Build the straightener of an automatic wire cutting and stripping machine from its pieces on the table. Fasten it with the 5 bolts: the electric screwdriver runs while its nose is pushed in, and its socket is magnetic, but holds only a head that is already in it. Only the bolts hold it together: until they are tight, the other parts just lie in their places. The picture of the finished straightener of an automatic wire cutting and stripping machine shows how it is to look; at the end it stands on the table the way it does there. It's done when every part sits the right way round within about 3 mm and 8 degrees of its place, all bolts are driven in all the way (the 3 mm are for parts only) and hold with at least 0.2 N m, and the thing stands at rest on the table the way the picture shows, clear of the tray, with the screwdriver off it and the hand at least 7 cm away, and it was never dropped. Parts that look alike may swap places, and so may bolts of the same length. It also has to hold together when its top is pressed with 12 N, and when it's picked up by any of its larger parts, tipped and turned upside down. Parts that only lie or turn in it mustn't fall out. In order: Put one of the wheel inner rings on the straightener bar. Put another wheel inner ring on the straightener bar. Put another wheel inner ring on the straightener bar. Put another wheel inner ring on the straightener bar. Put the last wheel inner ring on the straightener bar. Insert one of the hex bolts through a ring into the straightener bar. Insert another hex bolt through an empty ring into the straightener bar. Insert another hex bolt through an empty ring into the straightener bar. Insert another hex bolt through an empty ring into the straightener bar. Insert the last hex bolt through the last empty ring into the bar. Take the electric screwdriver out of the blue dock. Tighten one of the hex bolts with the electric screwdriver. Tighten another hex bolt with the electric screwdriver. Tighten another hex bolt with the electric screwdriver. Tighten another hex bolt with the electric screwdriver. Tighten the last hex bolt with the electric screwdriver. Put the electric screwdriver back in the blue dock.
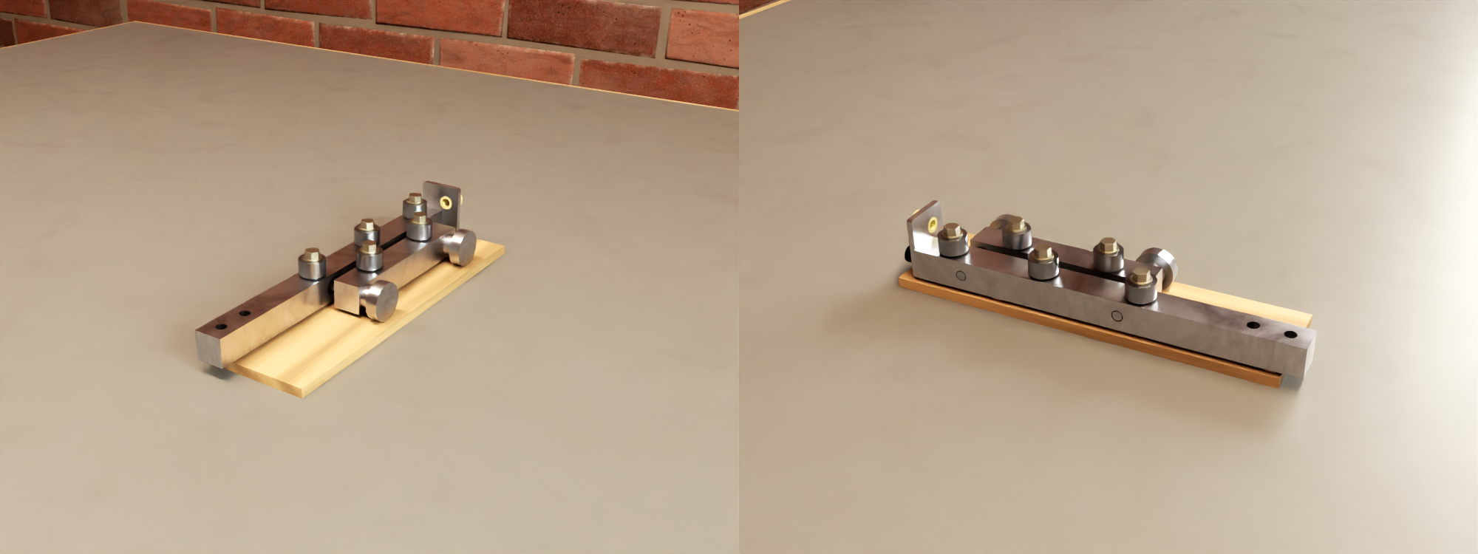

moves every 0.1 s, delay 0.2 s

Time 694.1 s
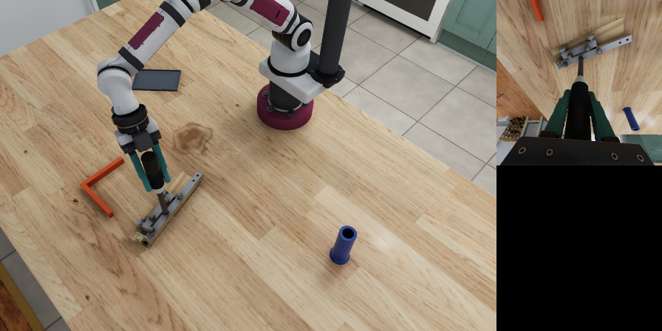C554 R448692377522592466584500554033

R501504500
R500504500
R500504500
hold
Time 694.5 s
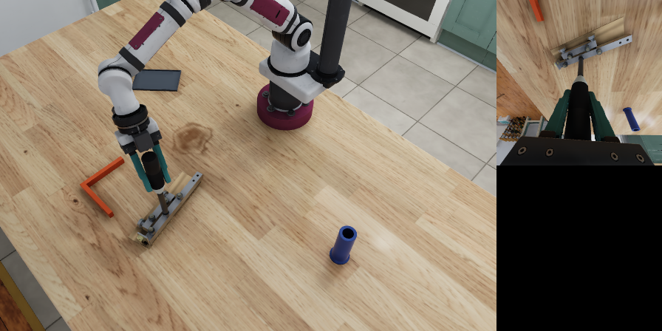C554 R448692377521592466584501554033

R501505500
hold
hold
R500505500
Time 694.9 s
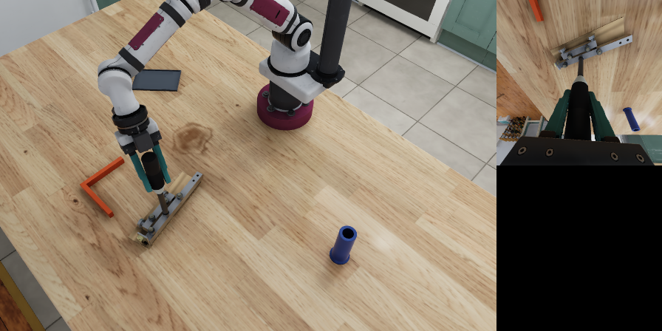C554 R448693377521592466584500554033

hold
R500505500
R501505499
R501506499
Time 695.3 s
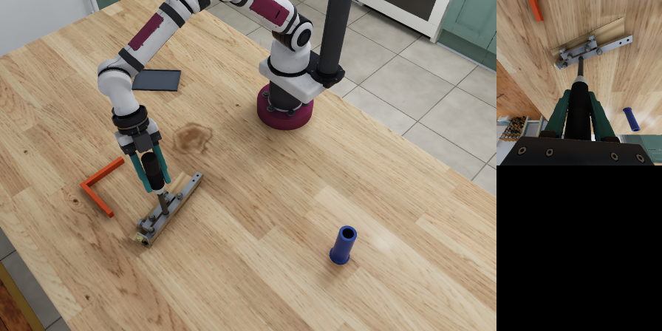C554 R448693377522591466584500554033

hold
R500506500
hold
hold
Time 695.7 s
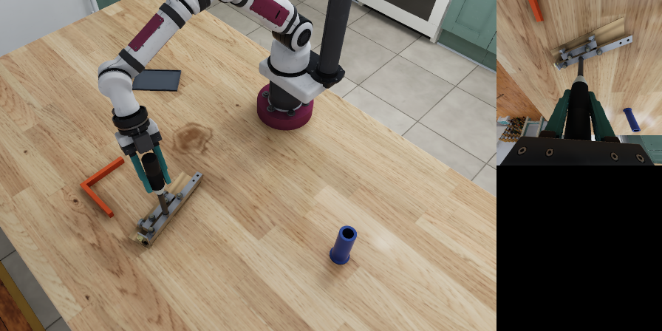C554 R448693377521592466584500554033

R501506500
hold
hold
hold
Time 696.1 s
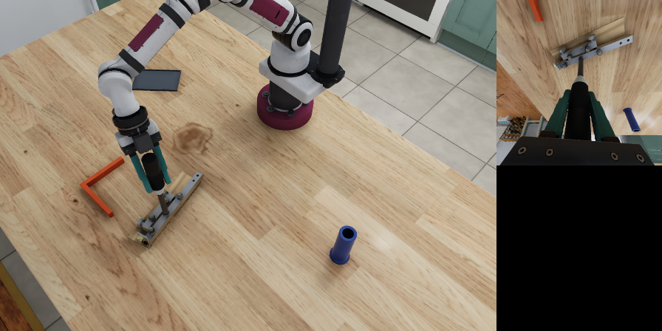C554 R448694377522592466584500554033

hold
hold
hold
hold
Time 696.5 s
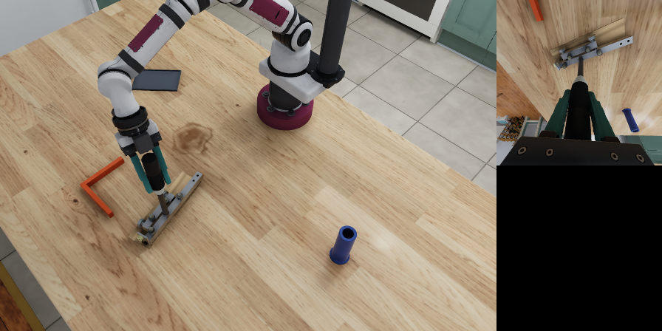C554 R448694377522592466584500555033

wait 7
R501502500
R501498500500498500500
R501497500
R501498500500498500500
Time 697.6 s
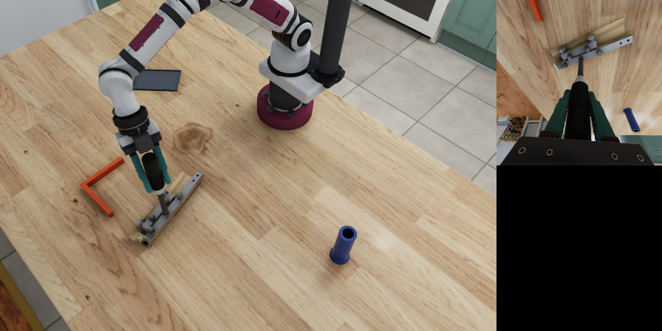C554 R448693377522592466584501555033

R501497500500497500500
R500495500500497499500
R500494500
R500495500
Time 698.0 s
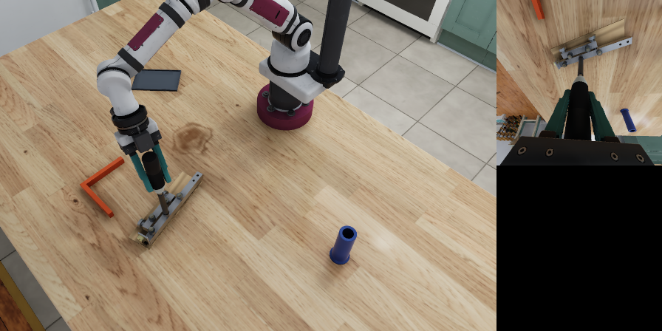C554 R449692377523592467581501558033

hold
R500498500
hold
hold
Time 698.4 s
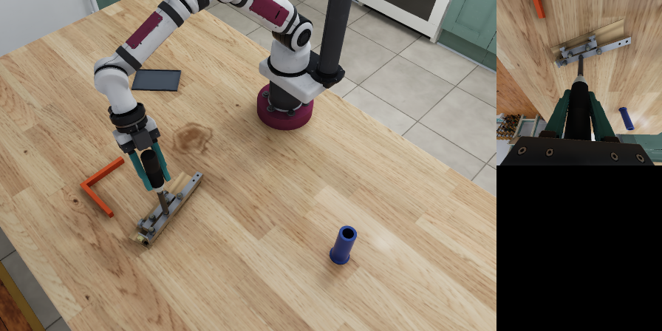C554 R449691377524591467581500558033

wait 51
R500498500
R500495500
R499492500500502500500
R497491499500505500500
R495491498500508500500
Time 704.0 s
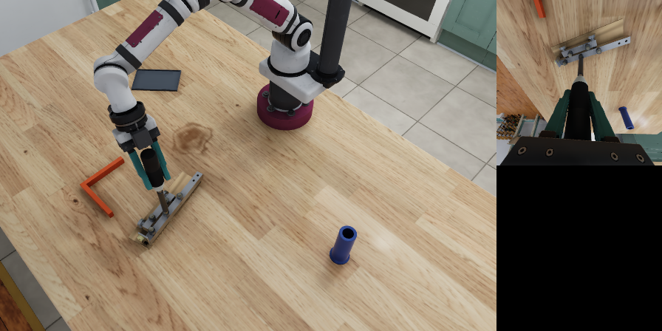C554 R449690377523591467581500558033

R492491496500512500500
R489491495500514500500
R488492495500515500500
R489493495500514500500
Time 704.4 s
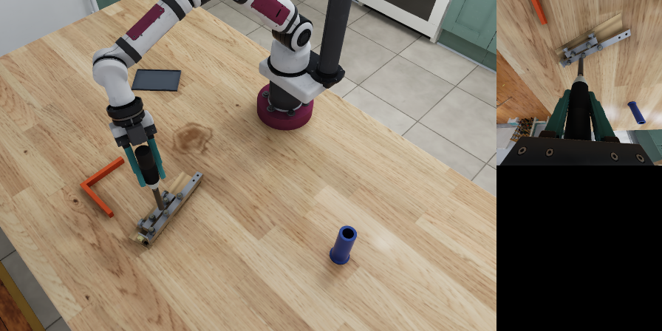C554 R446686376518591464589500545033

R490494496500512500500
R491495497500510500500
R493496497500508500500
R495498498500505500500
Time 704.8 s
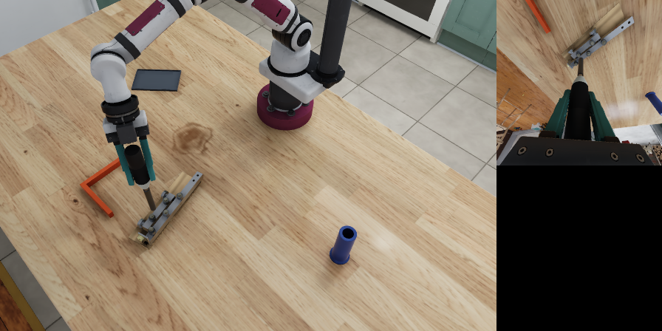C554 R441683374511591461596500527033

R498499499500502500500
R499499500
hold
hold
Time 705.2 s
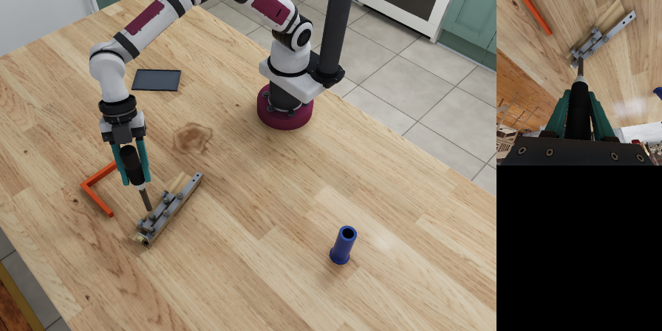C554 R439683373509591460598500521033

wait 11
R500501500
R500507500
R500513500
R499512500
R499509501
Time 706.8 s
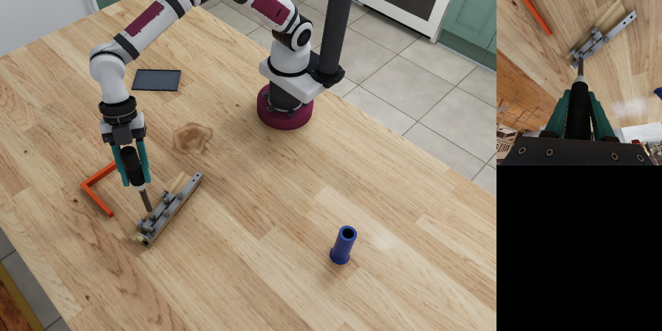C554 R439684373509591461598500521033

R500506501
R500504500
R500502500
R500501500
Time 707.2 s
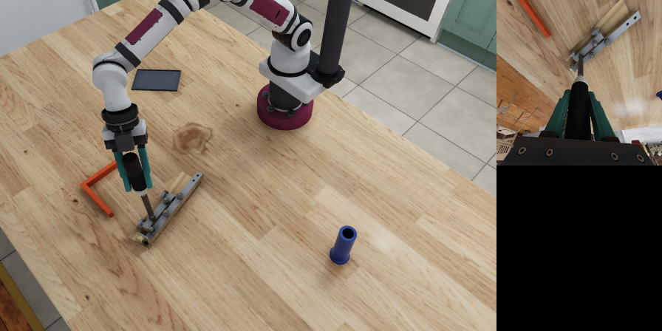C554 R439689373509591460598499521033

hold
R500500500
R500500501
R500500501
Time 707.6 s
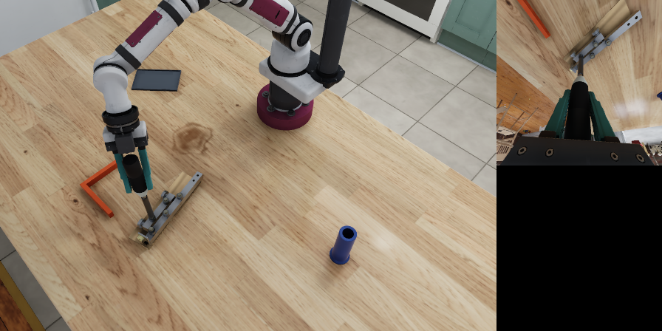C554 R439690373509591460598499521033

R500500500
R500500500
hold
hold
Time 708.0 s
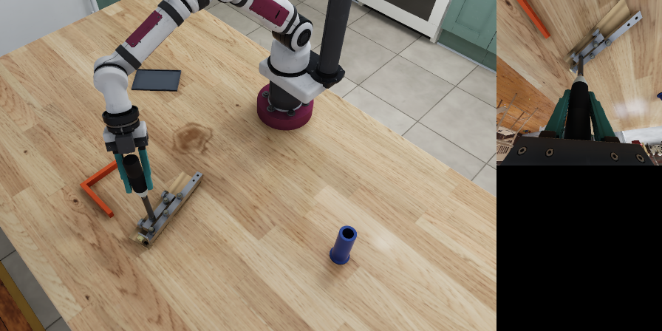C554 R439690373509591460598499521033

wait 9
R499499500
hold
R500500501
hold
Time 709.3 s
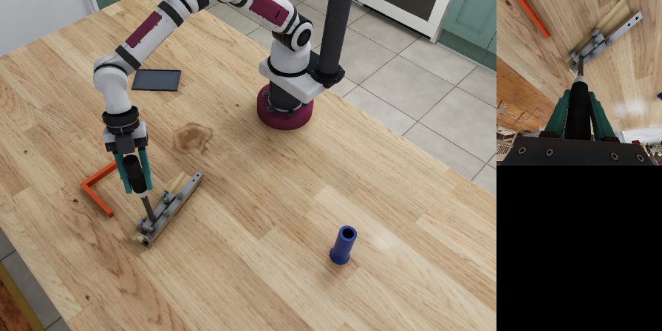C554 R439691373509591460598500521033

R500500500
hold
R500500500
R500500500
R500500500
hold
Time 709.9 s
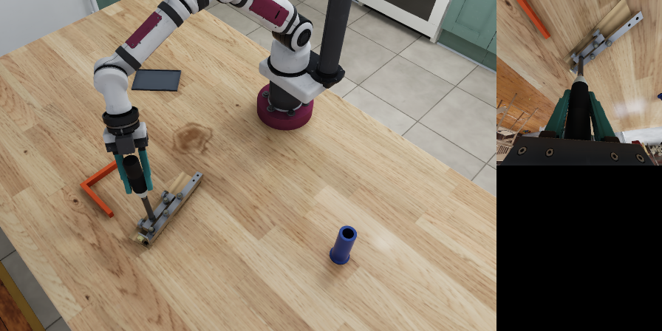C554 R439691373509591460598500521033

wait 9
R500501500
R500502500
R500504500
R500504500
R500504500
hold
R500504500
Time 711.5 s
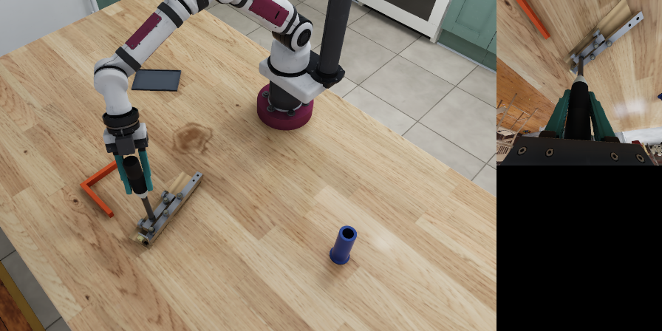C554 R439692373509591460598499521033

hold
R500504500
R500504500
R500504500
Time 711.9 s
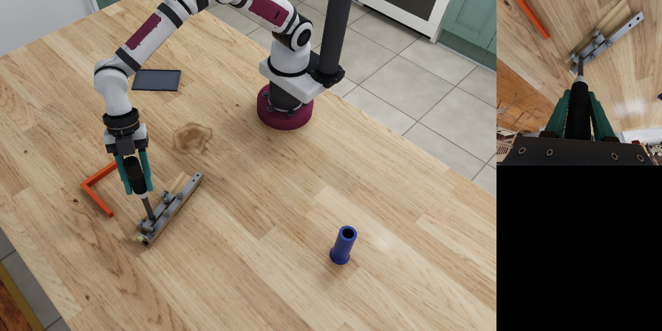C554 R439692373509591460598499521033

R500504500
R500504500
R500504500
R500504500
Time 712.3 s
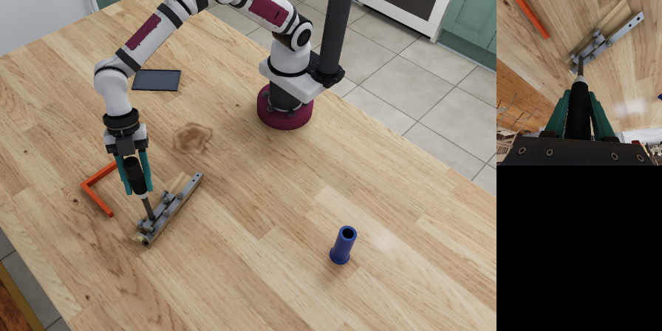C554 R439692373509591460598499521033

R500505500
hold
hold
R500504500
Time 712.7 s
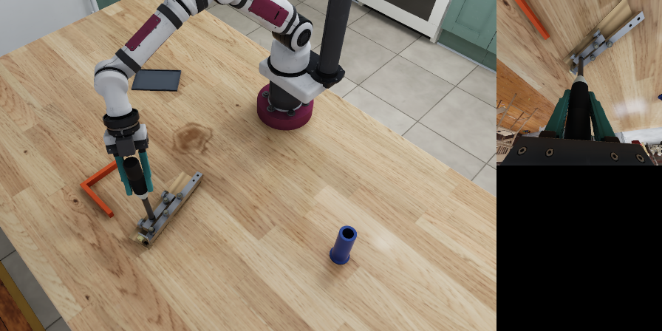C554 R439693373509591460598499521033

R500505500
hold
R500505500
hold
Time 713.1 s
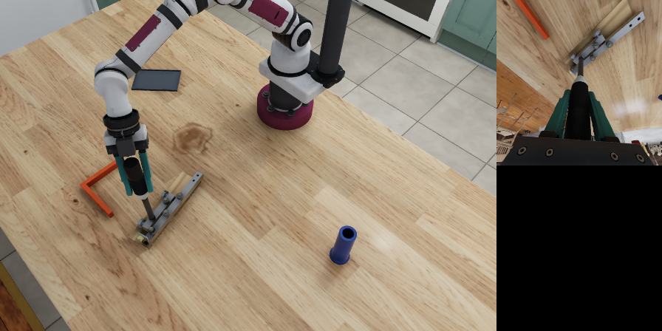C554 R439693373509591460598499521033

R500505500
hold
R500505500
R500505500
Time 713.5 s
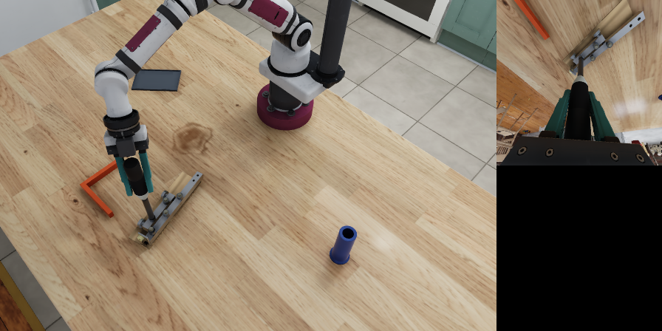C554 R439693373509591460598499521033

R500506500
hold
hold
hold
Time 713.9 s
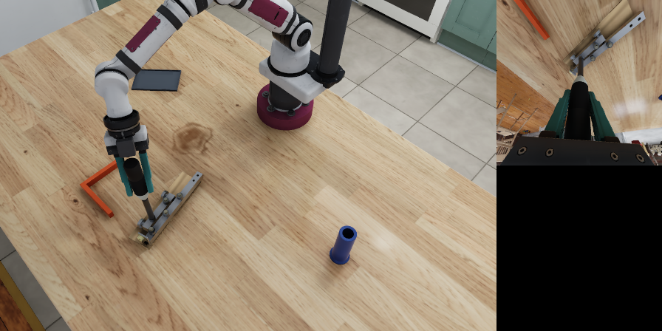C554 R439694373509591460598499521033

hold
hold
hold
hold
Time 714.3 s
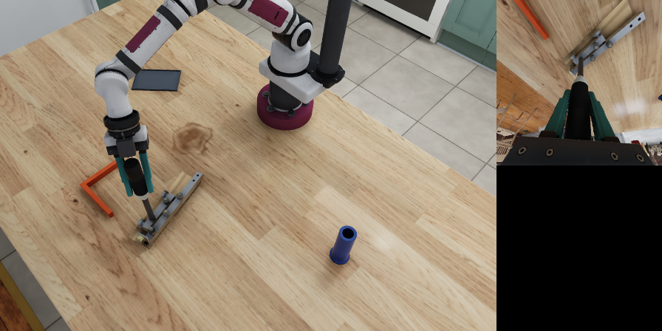C554 R439694373509591460598499521033

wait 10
R500504500
R500500500500499500500
R500497500500498500500
R500498500500498500500
R500498500500498500500
